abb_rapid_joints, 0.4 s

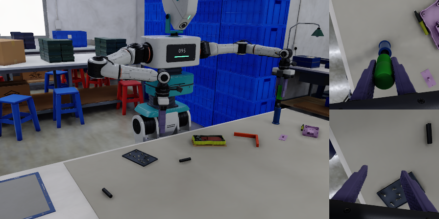R joints 77 65 -92 131 -103 83 5, 329 -247 885, -1 0 -100, 88 -47 -1, 72. L joints 110 86 -113 75 -88 88 -101, 383 623 956, 0 0 -100, 100 0 0, 32. Torso joints 393. Base. Camera 1413 -984 1401, -78 54 -31, 56 83 3
T_ROB_R: MoveAbsJ [77.2,64.8,-92.2,130.9,-103.0,83.2,4.7], vmax, fine, tool0;
T_ROB_R: g_MoveTo 71.7;
T_ROB_L: MoveAbsJ [110.3,85.5,-112.7,75.3,-87.7,87.9,-100.7], vmax, fine, tool0;
T_ROB_L: g_MoveTo 32.2;
Set_torso [393.1];
Set_base [0.0,0.0,0.0];

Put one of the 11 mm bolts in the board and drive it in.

T_ROB_R: MoveAbsJ [69.3,74.4,-92.5,126.7,-108.3,75.7,30.2], vmax, fine, tool0;
T_ROB_R: g_MoveTo 65.7;
T_ROB_L: MoveAbsJ [116.1,83.9,-105.2,75.1,-90.4,101.2,-98.8], vmax, fine, tool0;
T_ROB_L: g_MoveTo 0.1;
Set_base [-0.1,0.0,0.0];
